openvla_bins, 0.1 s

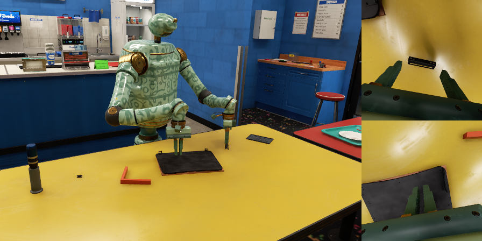R -12 149 1390, -1 98 20, -98 4 -21, 10. L 266 104 1714, -1 95 30, 17 -29 94, 84. Base. Camera 661, 3 -95 -30

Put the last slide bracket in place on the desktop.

128 128 128 128 128 128 23 128 130 129 128 128 128 196 128 128 128
